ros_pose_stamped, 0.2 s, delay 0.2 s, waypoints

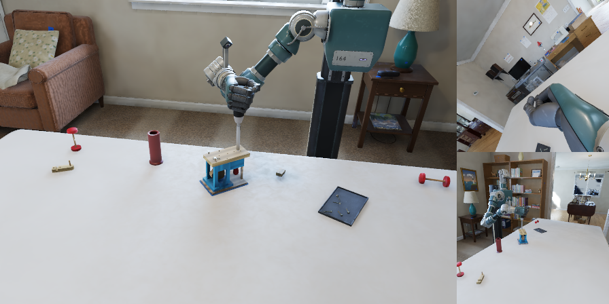R 537 -276 298, 34 93 -10, 94 -35 0, 0, tips 36 65 101, 21 41 65, 5 39 66, -9 33 65, -22 32 65. Base. Camera 1442 -235 662, -85 -12 -51, -15 99 1
pose: {position: {x: 0.5375, y: -0.2756, z: 0.2982}, orientation: {x: -0.610, y: -0.424, z: -0.548, w: 0.384}}
gripper: {position: 0.0000}
thumb: {thumb_x: 0.0357, thumb_y: 0.0655, thumb_z: 0.1010}
index: {index_x: 0.0205, index_y: 0.0410, index_z: 0.0650}
middle: {middle_x: 0.0054, middle_y: 0.0390, middle_z: 0.0661}
ring: {ring_x: -0.0091, ring_y: 0.0331, ring_z: 0.0649}
little: {little_x: -0.0225, little_y: 0.0322, little_z: 0.0652}
base: {forward: 0.0000, left: 0.0000, turn_left: 0.000}

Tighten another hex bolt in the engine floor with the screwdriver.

pose: {position: {x: 0.5379, y: -0.2774, z: 0.2997}, orientation: {x: -0.604, y: -0.417, z: -0.556, w: 0.392}}
thumb: {thumb_x: 0.0342, thumb_y: 0.0667, thumb_z: 0.1008}
index: {index_x: 0.0204, index_y: 0.0460, index_z: 0.0550}
middle: {middle_x: 0.0053, middle_y: 0.0440, middle_z: 0.0551}
ring: {ring_x: -0.0099, ring_y: 0.0394, ring_z: 0.0465}
little: {little_x: -0.0228, little_y: 0.0404, little_z: 0.0446}
base: {forward: 0.0000, left: 0.0000, turn_left: -0.001}
